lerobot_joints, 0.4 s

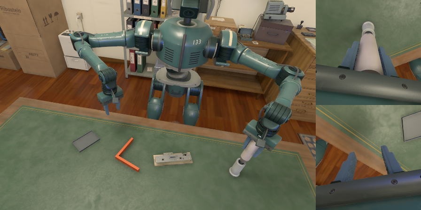R joints 87 71 -96 121 -95 84 0, 371 -301 132, -1 -1 -100, 77 -64 0, 50. L joints 88 55 -85 85 -91 92 -9, 517 330 188, 1 -2 -100, -64 -76 1, 37. Torso joints 369. Base. Camera 996 1 796, -73 -9 -68, -17 98 6
{"right_j1.pos": 87.4, "right_j2.pos": 71.4, "right_j3.pos": -95.8, "right_j4.pos": 121.5, "right_j5.pos": -94.9, "right_j6.pos": 84.4, "right_j7.pos": 0.5, "right_grip.pos": 46, "left_j1.pos": 88.0, "left_j2.pos": 54.5, "left_j3.pos": -84.8, "left_j4.pos": 85.3, "left_j5.pos": -90.9, "left_j6.pos": 92.0, "left_j7.pos": -9.4, "left_grip.pos": 34, "t1.pos": 368.8, "forward.pos": 0.0, "left.pos": 0.0, "turn_left.pos": 0.0}

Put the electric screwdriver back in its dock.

{"right_j1.pos": 87.4, "right_j2.pos": 71.4, "right_j3.pos": -95.8, "right_j4.pos": 121.5, "right_j5.pos": -94.9, "right_j6.pos": 84.4, "right_j7.pos": 0.5, "right_grip.pos": 46, "left_j1.pos": 87.5, "left_j2.pos": 54.7, "left_j3.pos": -84.9, "left_j4.pos": 85.7, "left_j5.pos": -91.2, "left_j6.pos": 91.5, "left_j7.pos": -9.2, "left_grip.pos": 25, "t1.pos": 369.0, "forward.pos": 0.0, "left.pos": 0.1, "turn_left.pos": 0.0}
